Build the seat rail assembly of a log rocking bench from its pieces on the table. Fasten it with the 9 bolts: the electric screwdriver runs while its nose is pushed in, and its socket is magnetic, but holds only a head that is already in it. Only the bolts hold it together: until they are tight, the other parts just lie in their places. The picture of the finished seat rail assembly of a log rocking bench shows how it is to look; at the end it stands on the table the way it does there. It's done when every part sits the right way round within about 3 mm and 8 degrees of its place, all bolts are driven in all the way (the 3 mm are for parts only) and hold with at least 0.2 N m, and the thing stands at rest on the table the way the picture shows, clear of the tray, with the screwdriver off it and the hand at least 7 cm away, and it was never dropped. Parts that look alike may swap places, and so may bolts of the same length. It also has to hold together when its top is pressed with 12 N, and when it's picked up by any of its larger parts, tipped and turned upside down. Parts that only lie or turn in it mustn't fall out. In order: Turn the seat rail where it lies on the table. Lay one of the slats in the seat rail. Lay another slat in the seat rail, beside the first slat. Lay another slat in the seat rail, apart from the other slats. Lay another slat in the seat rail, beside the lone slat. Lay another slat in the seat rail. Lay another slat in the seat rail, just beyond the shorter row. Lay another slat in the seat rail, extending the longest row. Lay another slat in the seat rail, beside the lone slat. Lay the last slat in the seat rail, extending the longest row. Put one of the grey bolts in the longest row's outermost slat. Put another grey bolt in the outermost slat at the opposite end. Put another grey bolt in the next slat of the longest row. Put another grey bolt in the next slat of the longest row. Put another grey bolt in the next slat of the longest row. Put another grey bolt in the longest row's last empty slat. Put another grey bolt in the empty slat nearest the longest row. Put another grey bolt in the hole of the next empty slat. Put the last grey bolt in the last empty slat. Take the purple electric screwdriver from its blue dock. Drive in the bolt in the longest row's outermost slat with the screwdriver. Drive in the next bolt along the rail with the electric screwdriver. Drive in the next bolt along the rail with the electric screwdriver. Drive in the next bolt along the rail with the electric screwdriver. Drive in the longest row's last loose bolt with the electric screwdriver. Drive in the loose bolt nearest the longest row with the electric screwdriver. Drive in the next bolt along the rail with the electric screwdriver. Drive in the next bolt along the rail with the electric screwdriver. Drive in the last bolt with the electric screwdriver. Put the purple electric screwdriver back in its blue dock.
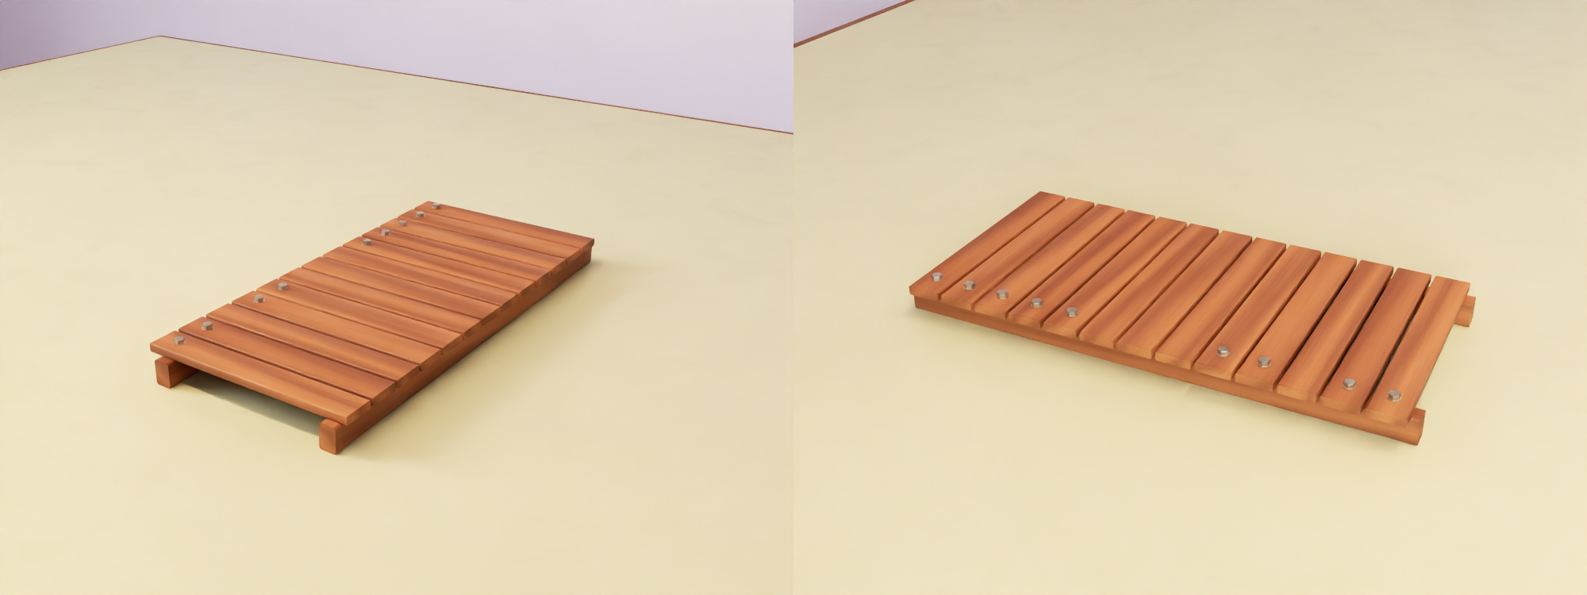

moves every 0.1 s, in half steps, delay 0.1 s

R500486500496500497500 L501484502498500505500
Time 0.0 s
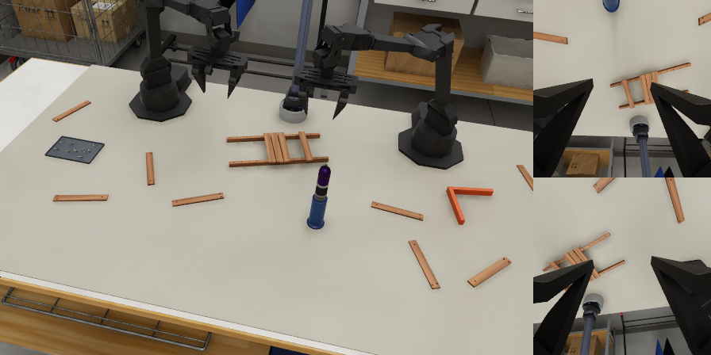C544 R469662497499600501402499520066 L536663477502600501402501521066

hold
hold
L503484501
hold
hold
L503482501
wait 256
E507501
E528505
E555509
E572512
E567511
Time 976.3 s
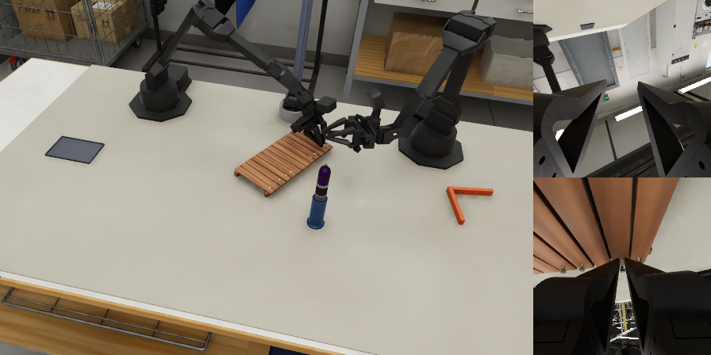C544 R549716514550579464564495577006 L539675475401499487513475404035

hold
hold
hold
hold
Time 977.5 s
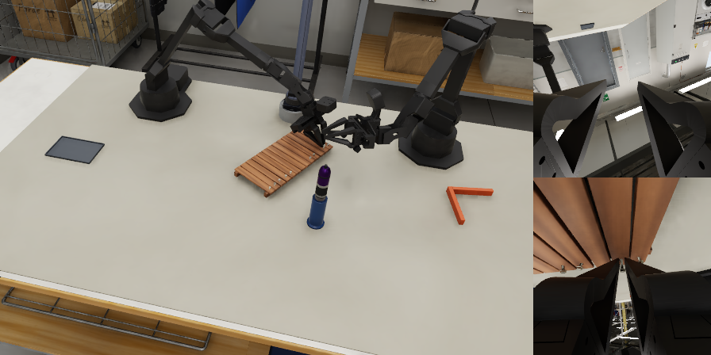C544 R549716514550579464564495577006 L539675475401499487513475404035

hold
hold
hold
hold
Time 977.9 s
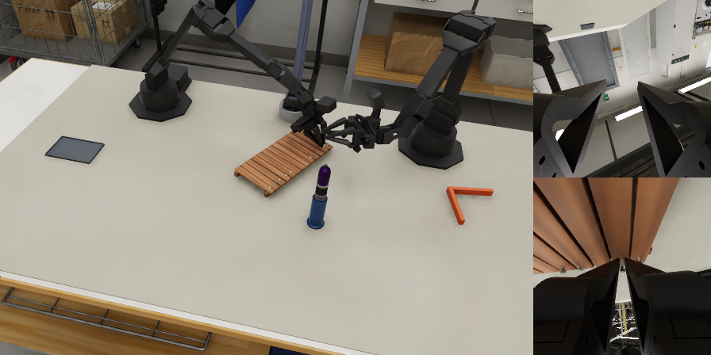C544 R549716514550579464564494577006 L539675475401499487513475404035

hold
hold
hold
hold
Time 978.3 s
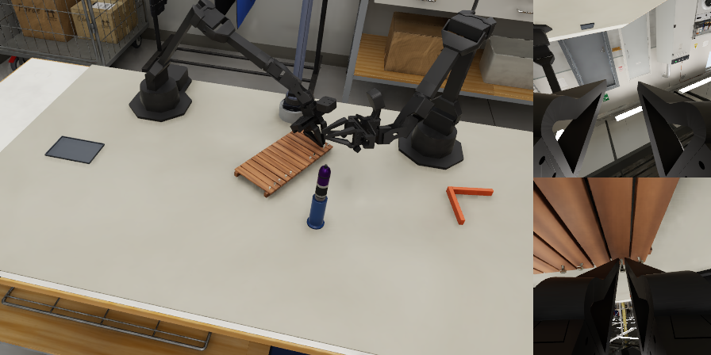C544 R549716514550579464564494577006 L539675475401499487513475404035

hold
hold
hold
hold
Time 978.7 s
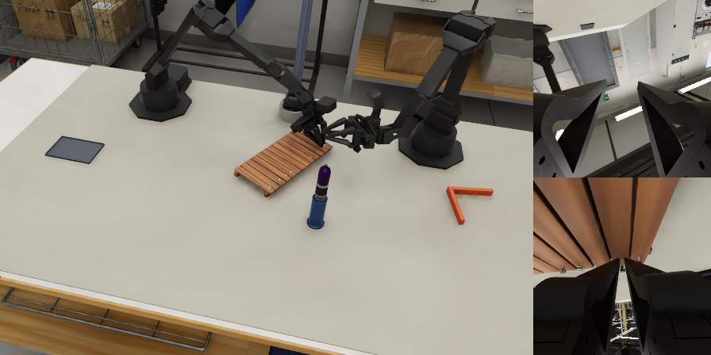C544 R549716514550579464564494577006 L539675475401499487513475404035

hold
hold
hold
hold
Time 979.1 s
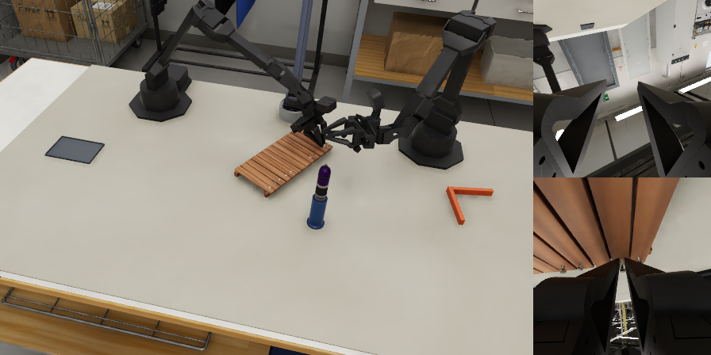C544 R549716514550579464564494577006 L539675475401499487513475404035

hold
hold
hold
hold
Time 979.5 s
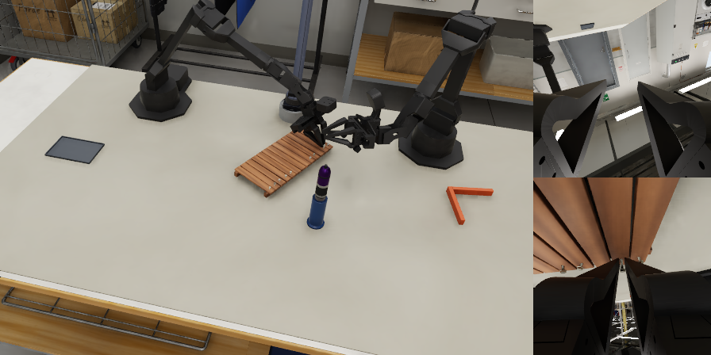C544 R549716514550579464564494577006 L539675475401499487513475404035

hold
hold
hold
hold
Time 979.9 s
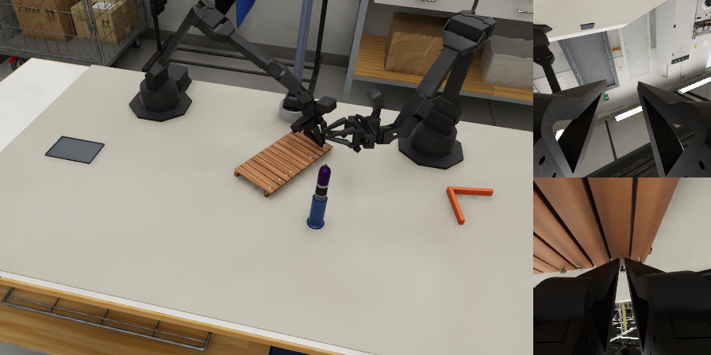C544 R549716514550579464564494577006 L539675475401499487513475404035

hold
hold
hold
hold
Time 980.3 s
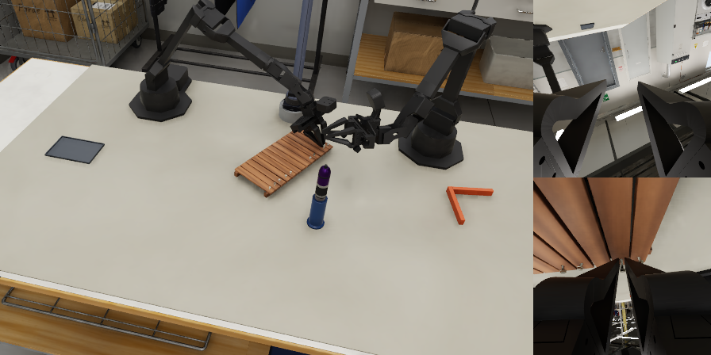C544 R549716514550579464564494577006 L539675475401499487513475404035

hold
R502490496
R506472495498500496500
R508452495497500492500
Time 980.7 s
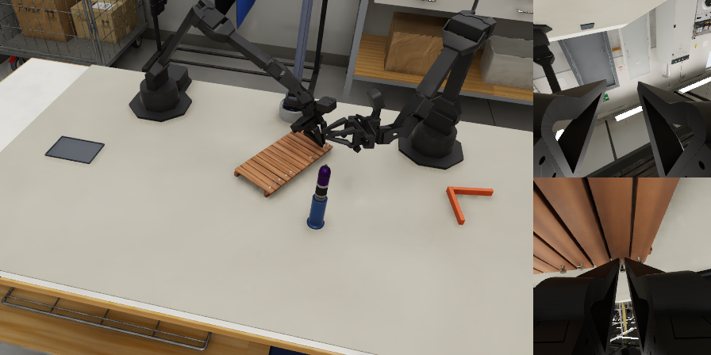C544 R549716514550579464564494577006 L539675475401499487513475404035

R509444493
R511438493497500490500
R513436493
R513436491
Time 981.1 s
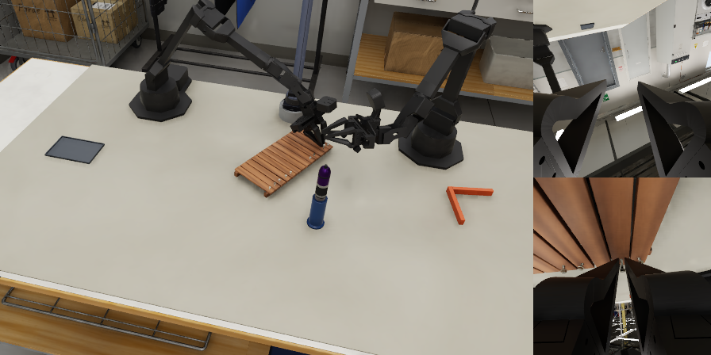C544 R549716514550579465563495577006 L539675475401499487513475404035

hold
R509448491497502490500
R507468491497502494500
R503486494498502496500
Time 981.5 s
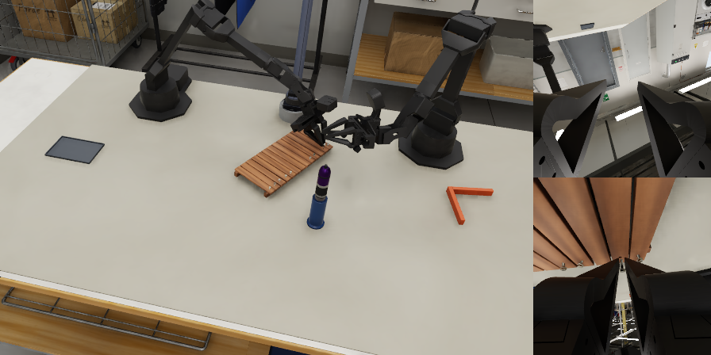C544 R549715514550579465564495577006 L539675475401499487513475404035

R503492494
R504496496
R502500498
R504498500
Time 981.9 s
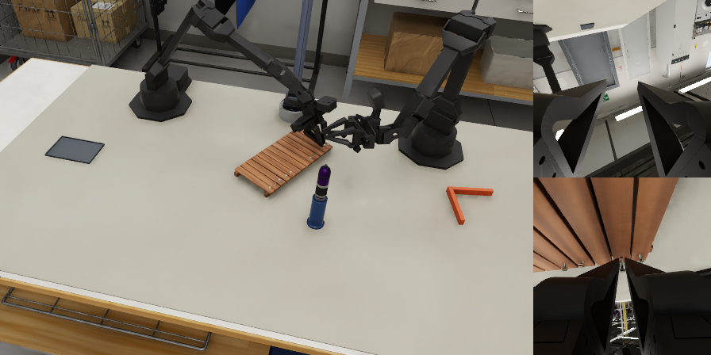C544 R549716514550579464564495577006 L539675475401499487513475404035

hold
hold
hold
hold
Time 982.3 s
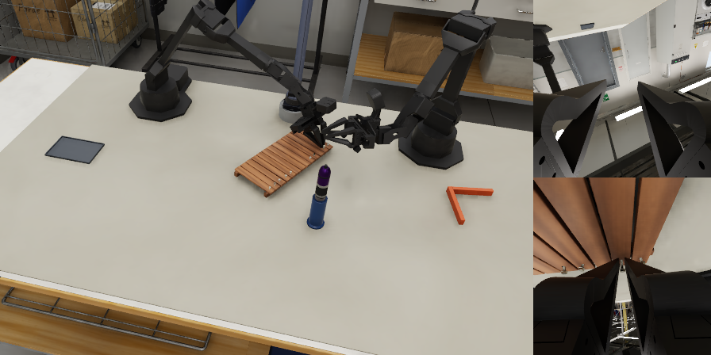C544 R549717514550579464564495577006 L539675475401499487513475404035

hold
hold
hold
hold
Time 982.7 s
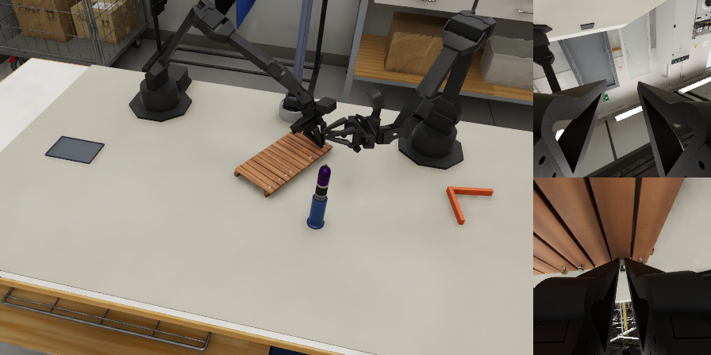C544 R549717514550579464564495577006 L539675475401499487513475404035

hold
hold
hold
hold
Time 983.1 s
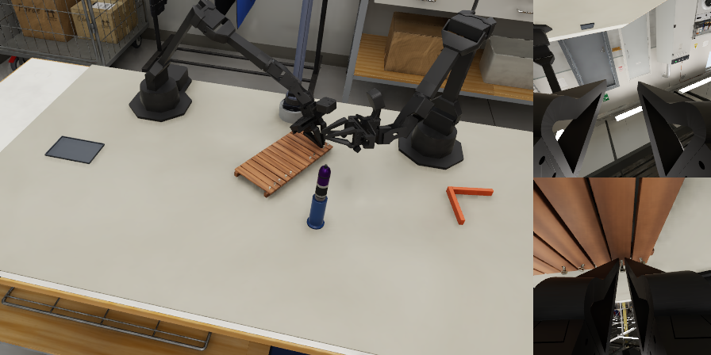C544 R549717514550579464564495577006 L539675475401499487513475404035

hold
hold
hold
hold
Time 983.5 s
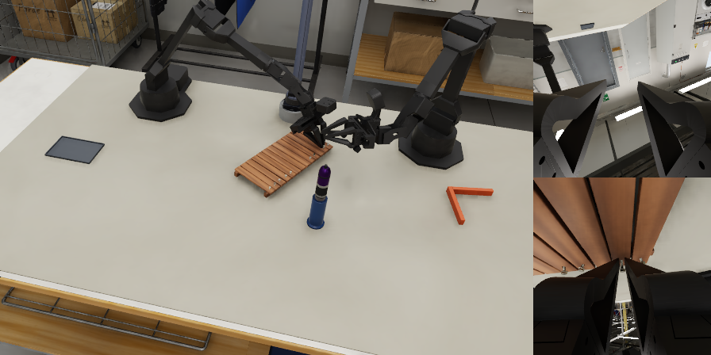C544 R549717514550579464564495577006 L539675475401499487513475404035

hold
hold
hold
hold
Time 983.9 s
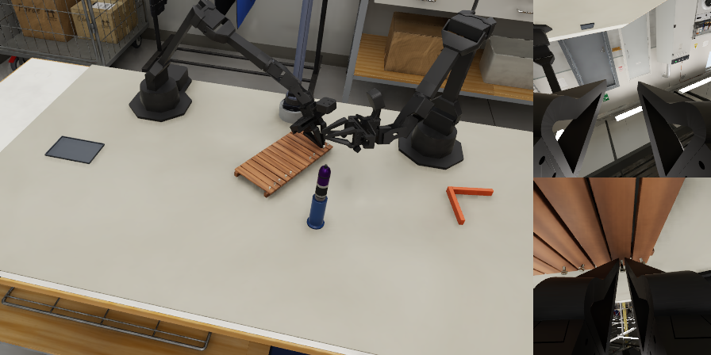C544 R549717514550579464564495577006 L539675475401499487513475404035

hold
hold
hold
hold
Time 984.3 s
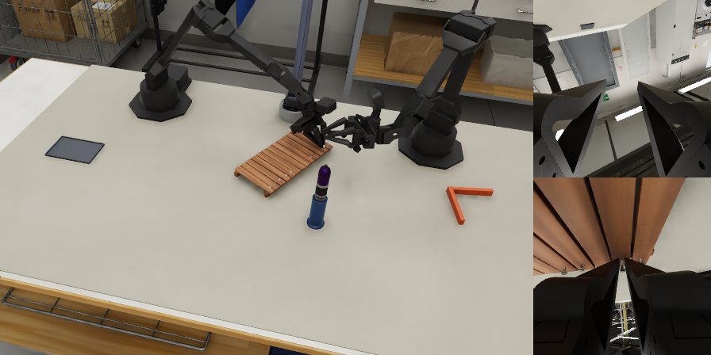C544 R549717514550579464564495577006 L539675475401499487513475404035

hold
hold
hold
hold
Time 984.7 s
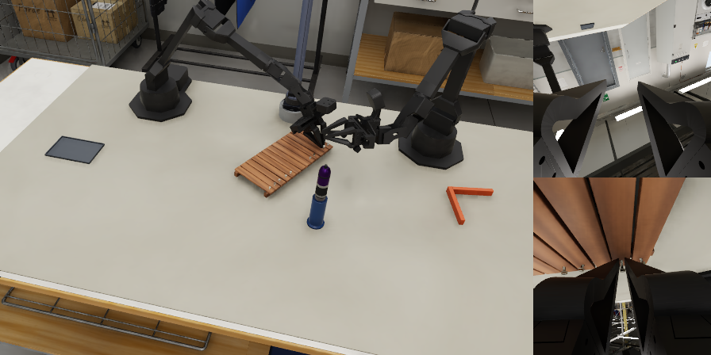C544 R549717514550579464564495577006 L539675475401499487513475404035

hold
hold
hold
hold
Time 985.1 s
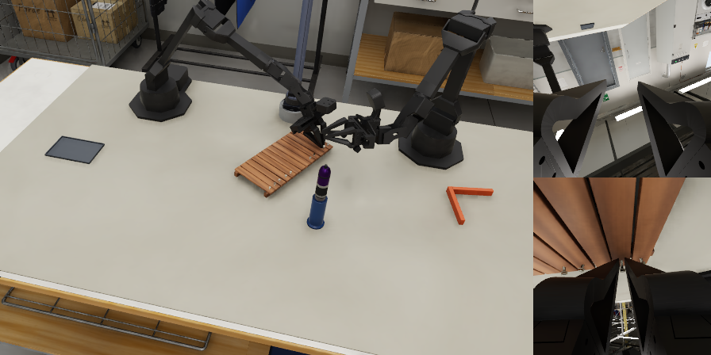C544 R549717514550579464564495577006 L539675475401499487513475404035

hold
hold
hold
hold
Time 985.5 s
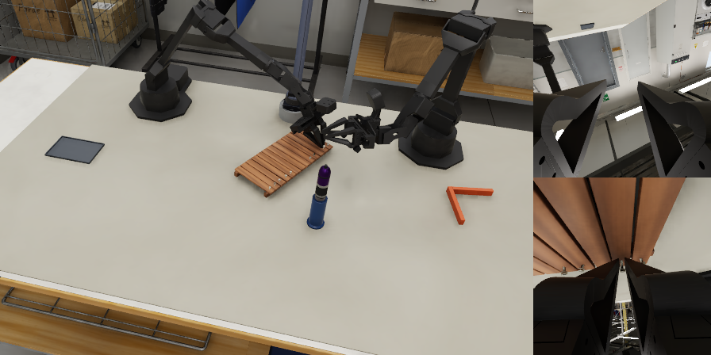C544 R549717514550579464564495577006 L539675475401499487513475404035

hold
hold
hold
hold
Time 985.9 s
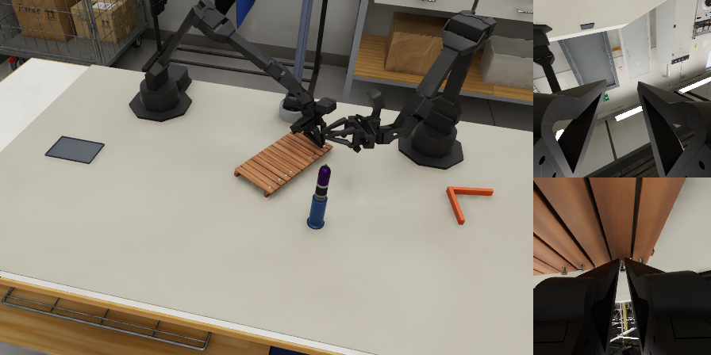C544 R549717514550579464564495577006 L539675475401499487513475404035

hold
hold
hold
R504490500
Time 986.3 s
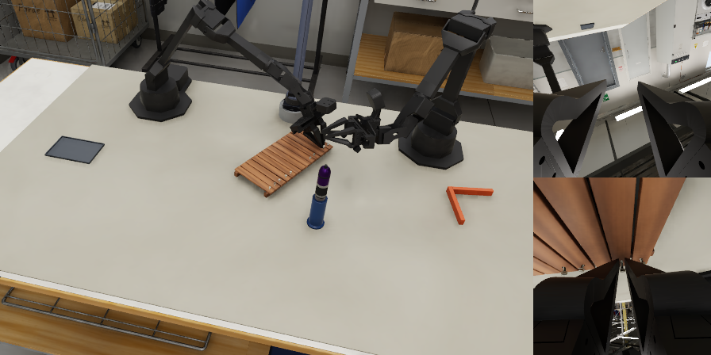C544 R549717514550579464564495577006 L539675475401499487513475404035

hold
hold
hold
hold
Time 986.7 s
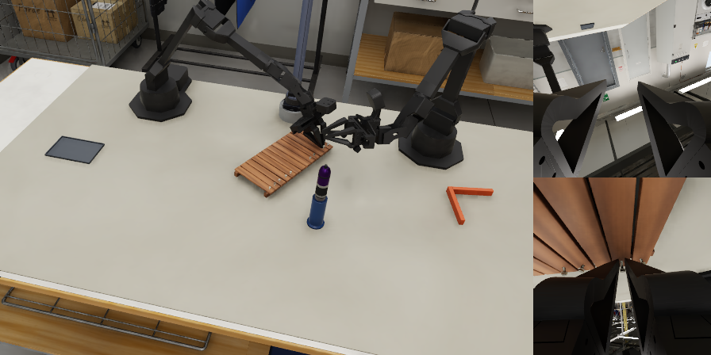C544 R549717514550579464564495577006 L539675475401499487513475404035

hold
hold
hold
R504490500500500498500
hold
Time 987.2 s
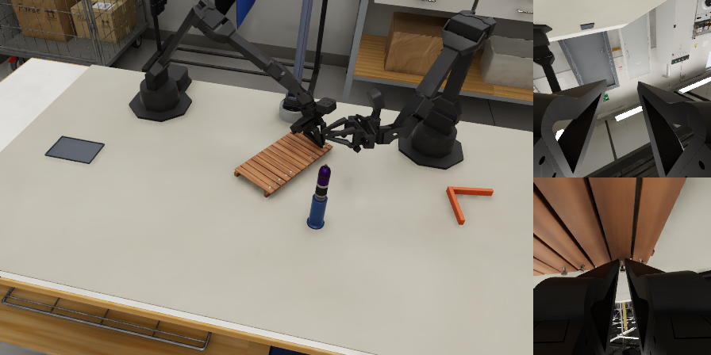C544 R549717514550579464564495577006 L539675475401499487513475404035

hold
hold
hold
hold
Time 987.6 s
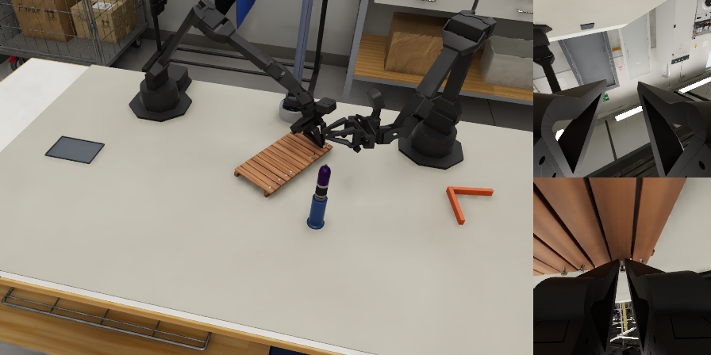C544 R549717514550579464564495577006 L539675475401499487513475404035

hold
hold
hold
hold
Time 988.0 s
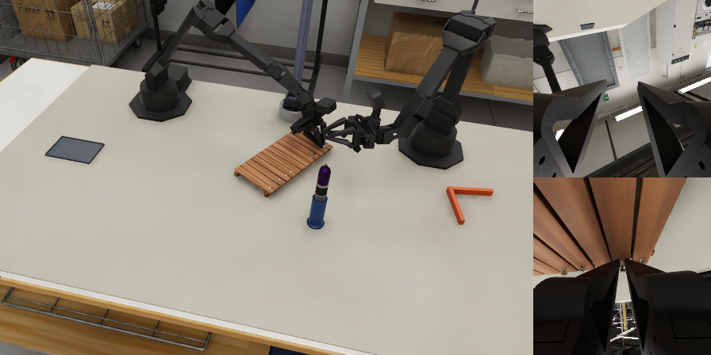C544 R549717514550579464564495577006 L539675475401499487513475404035

hold
hold
hold
hold
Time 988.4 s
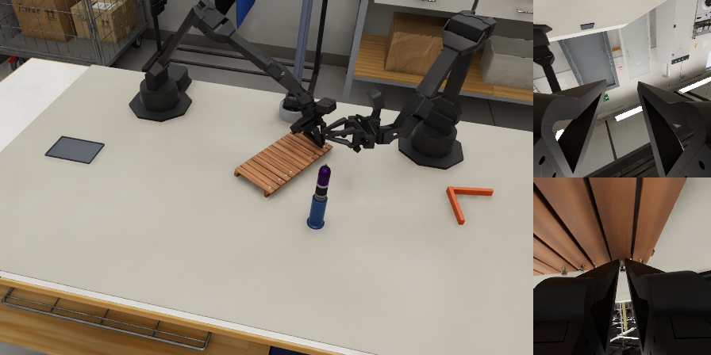C544 R549717514550579464564495577006 L539675475401499487513475404035

hold
hold
hold
hold
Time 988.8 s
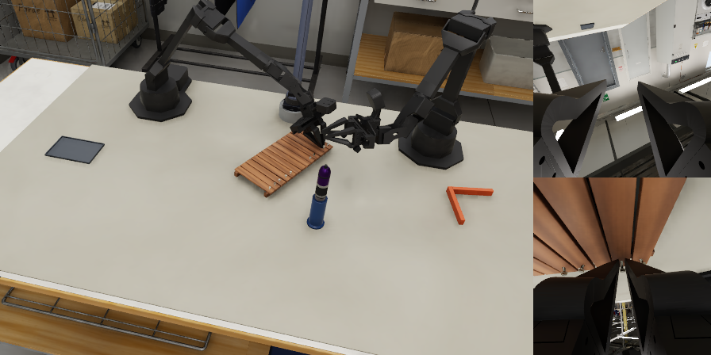C544 R549717514550579464564495577006 L539675475401499487513475404035

hold
hold
hold
hold
